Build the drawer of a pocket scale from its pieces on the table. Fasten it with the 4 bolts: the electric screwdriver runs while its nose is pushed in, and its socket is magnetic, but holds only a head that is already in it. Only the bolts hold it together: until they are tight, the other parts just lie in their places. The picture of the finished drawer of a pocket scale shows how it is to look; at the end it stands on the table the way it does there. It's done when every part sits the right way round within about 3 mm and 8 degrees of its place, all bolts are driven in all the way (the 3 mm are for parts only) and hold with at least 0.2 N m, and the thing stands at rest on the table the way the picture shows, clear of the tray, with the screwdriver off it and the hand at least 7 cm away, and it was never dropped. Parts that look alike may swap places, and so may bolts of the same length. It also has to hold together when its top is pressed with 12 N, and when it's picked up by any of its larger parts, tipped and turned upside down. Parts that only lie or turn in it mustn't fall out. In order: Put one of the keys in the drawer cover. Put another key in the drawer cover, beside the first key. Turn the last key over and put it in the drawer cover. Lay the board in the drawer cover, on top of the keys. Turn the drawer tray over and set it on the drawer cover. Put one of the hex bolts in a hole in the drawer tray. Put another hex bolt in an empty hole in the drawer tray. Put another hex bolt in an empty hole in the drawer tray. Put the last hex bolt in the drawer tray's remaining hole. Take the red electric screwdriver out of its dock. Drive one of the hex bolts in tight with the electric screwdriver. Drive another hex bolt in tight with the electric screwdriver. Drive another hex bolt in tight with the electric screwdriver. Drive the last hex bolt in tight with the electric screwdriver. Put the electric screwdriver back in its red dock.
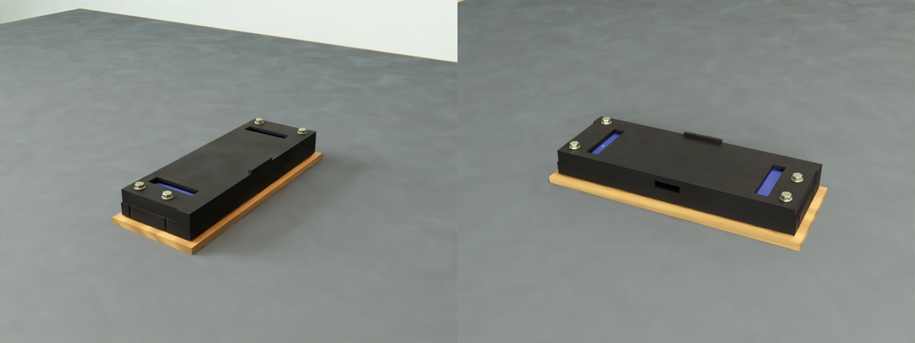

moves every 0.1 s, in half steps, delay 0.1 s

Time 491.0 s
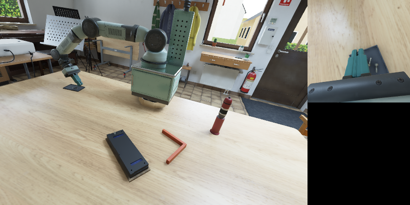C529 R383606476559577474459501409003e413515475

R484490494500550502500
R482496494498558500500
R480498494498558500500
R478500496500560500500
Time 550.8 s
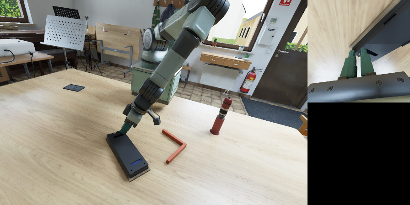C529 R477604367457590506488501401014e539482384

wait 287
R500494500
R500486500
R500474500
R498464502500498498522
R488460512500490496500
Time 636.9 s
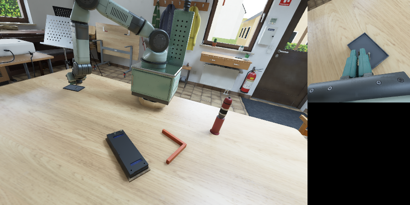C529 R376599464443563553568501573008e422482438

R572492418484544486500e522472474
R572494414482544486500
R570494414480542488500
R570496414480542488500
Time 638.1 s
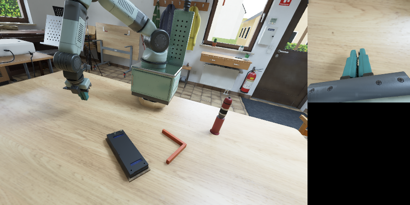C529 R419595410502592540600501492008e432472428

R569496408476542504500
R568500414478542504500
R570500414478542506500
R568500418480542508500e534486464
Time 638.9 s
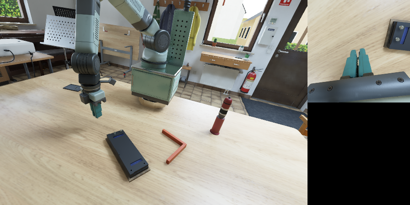C529 R448594374505600507577501436008e446466413

R566500418484542516500
R566496420486542518500
R568496420486542518500
R564500422488540520500e626506439
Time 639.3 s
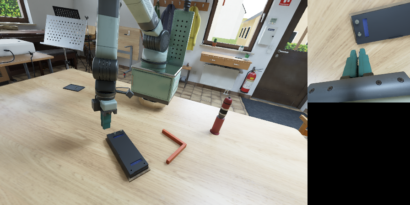C529 R462594357494600497554501416008e466463398

R564500422490540520500
R564500422492542520500
R568500422494542522500
R568502426494540522500
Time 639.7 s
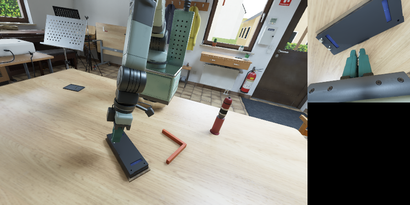C529 R475594341478597495527501404008e492466386

R570504428496540522500
R566508430498540522500
R556514442498534518500
R540518460498524514500
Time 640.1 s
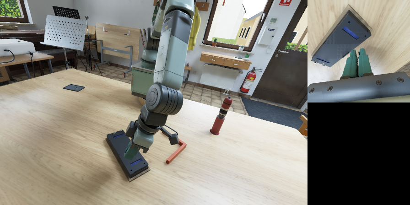C529 R489596325463593502498501400008e514478379

R524522474500514508500
R512524488500506504500
R502520496
R500512500
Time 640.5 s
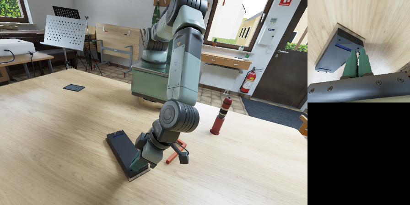C529 R494600321458591505489500401008e521489376

hold
hold
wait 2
R500500500500502500500
hold
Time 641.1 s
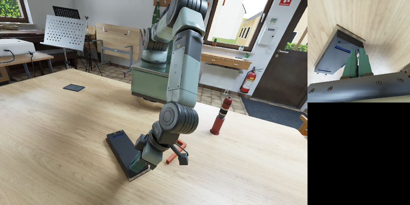C529 R494601321458591505489500401008e521490375

hold
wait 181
R498504500
R498506500
R498506502
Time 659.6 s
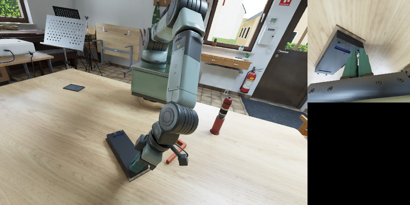C529 R494602321458591505488500401008e521490375

R500506502502500502500
hold
hold
hold
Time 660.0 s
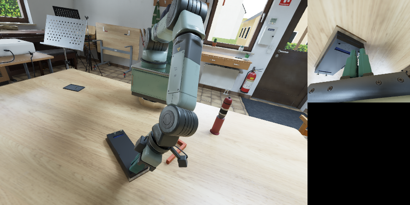C529 R494602321457590506488501401008e521491375

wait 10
R500500500502500500500
hold
hold
hold
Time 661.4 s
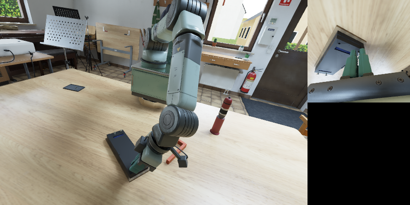C529 R494603321457590507488502401008e521492375

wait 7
R498500500
hold
R498500500500500502500
hold
hold
hold
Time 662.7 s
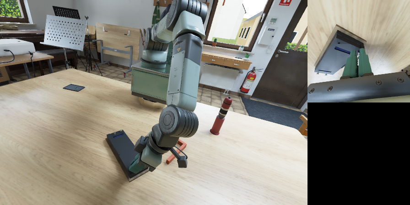C529 R493603321457590507488502401008e521492375

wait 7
R500500502
R500500502498500500500
R502500502
hold
hold
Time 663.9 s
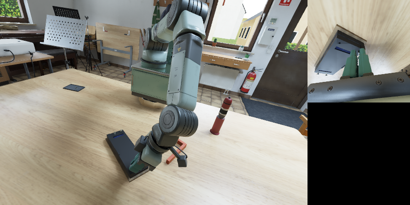C529 R493603322456590506488501401008e522491375

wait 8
R500502500
R502506500
R502508500
R502508500
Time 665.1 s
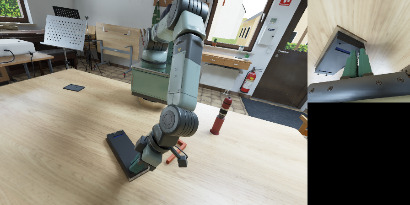C529 R493603322456590506488501401008e522492375

R498498500
hold
hold
hold
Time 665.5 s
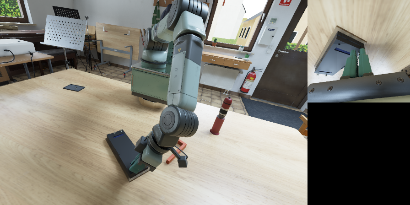C529 R493603321457590506488501401008e522492375

R502500500
hold
hold
R500496498
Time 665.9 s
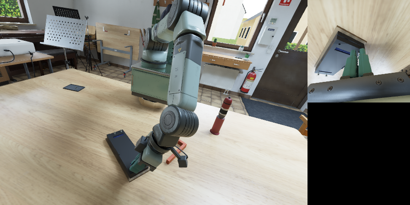C529 R494603322457590506488501401008e522492375

R500492498498498498500
R500490498
R500492500500500498500
hold
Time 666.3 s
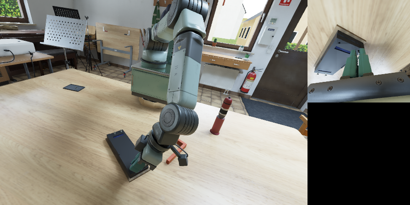C529 R494602321457590505489500401008e522490375

hold
hold
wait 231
R498504502
R498506502
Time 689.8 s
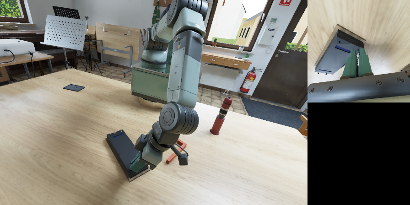C529 R494601321458590505488501401008e521490375

R498506502
R500506500
hold
hold
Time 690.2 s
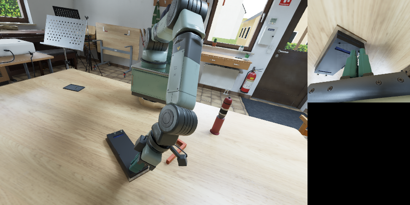C529 R493603322458590505488501401008e521491375

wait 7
R500502500
R500504500
R500506500
R500506500
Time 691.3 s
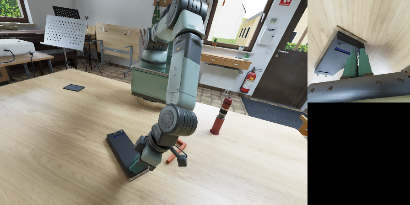C529 R493603322458590505488501401008e521491375

R500506500
R500506500
hold
hold
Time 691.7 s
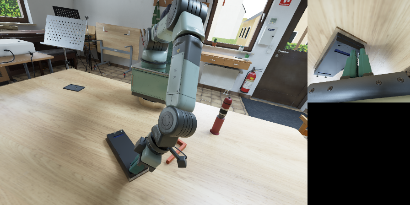C529 R493604322458590505488501401008e521492375

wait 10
R502500500
R502500500500500502500
hold
hold
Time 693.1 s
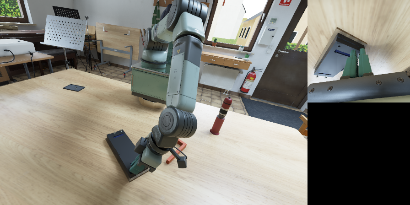C529 R494604322457590505488501401008e522492375

hold
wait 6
R500500500500500500515
R500500500500500500506
hold
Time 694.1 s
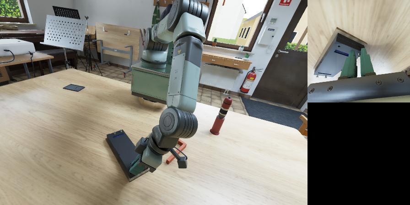C529 R494604322457590505488500401021e522493375

hold
hold
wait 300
R500496500
R500490500
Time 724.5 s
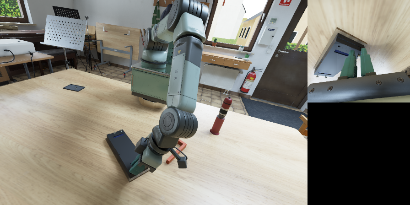C529 R494604322457590505488500401014e522493375

R500478500
R500468500500500500522
R494462506500502498500
R482460516500504496500
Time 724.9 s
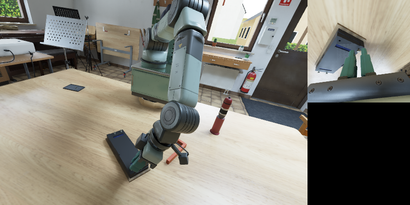C529 R494599322457590505488500401014e522489376

R464468530498506492500
R450480544498506488500
R438488558498508486500
R432494566498510484500
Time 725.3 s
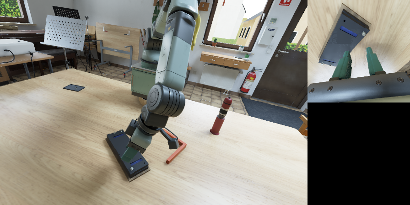C529 R486594329463593506484500401036e516480379

R430498570498510482500
R430500572498510482500
R432500572496510484500
R430500572496510484500e408468531
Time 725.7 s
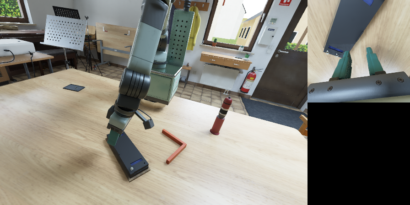C529 R471593344475597506478500403036e502470383

R430500574496510482500
R432502572496510482500
R432502576496512484500
R434502576496510484500
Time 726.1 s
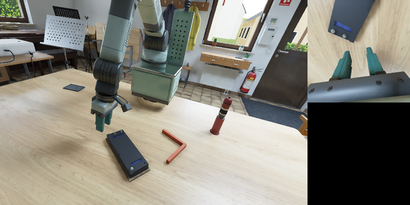C529 R457593359488599504470500405036e482464390

R434502578494510484500
R434504578494510484500
R436504576494510484500
R434504578494510482500
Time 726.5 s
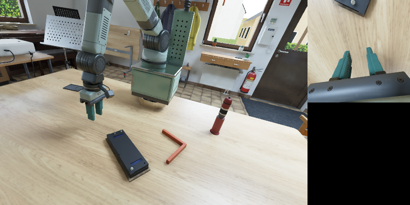C529 R443594375499600500463500407036e462461402

R436504580494510482500
R434506582494510484500
R434506580492510484500e417518610
R436506578492510484500
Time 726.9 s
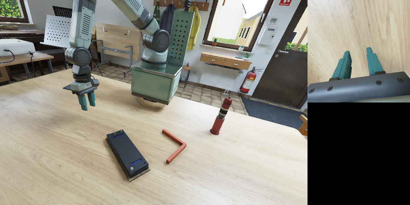C529 R430595392510599495457500410036e443462422

R438506580492510484500
R440508582492510484500
R442506580492510486500
R440508584492512486500
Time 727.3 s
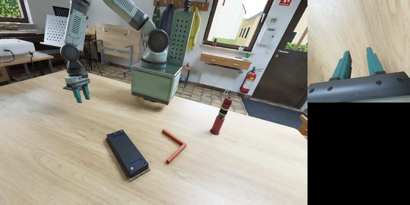C529 R417596409521597488451500413036e430467444

R442508584492510484500e469540604
R442510584490510484500
R442512584490510486500
R442512582490510486500
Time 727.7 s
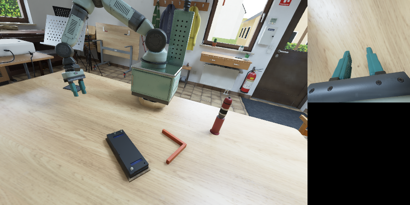C529 R405598426530593479444500417036e423475466

R444510580490510486500
R444508582490510486500
R448508580490510486500
R448510580490510486500
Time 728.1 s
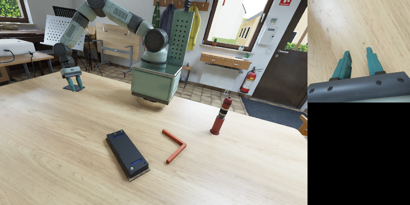C529 R394600443537588470438500421036e421485481

R448514584490510486500e494572554
R450516584490510488500
R454518584490510488500
R458516572490510490500
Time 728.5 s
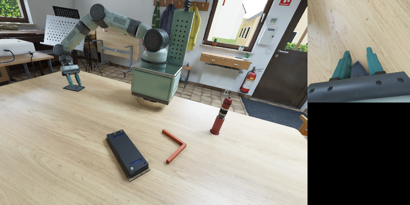C529 R383602461543581461433500426036e419500492

R468514554492506492500
R478510538496504494500
R488506518498502498500
R496502506
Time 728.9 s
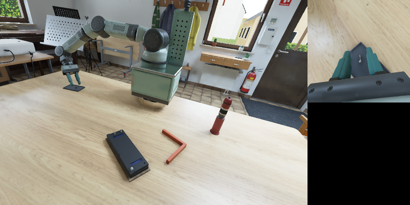C529 R378605471546577455430500429036e418514495

R500500502500500500500
hold
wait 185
R500500500500500500477
R500504500
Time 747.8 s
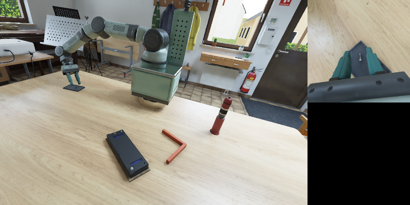C529 R377605472546577455430500429036e418515495

R500506500
R500512498
R500516498
R500520500
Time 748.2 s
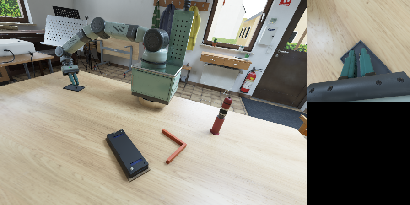C529 R377606472546577455430500429013e418516495

R500520500
R500516500
R500512500
hold
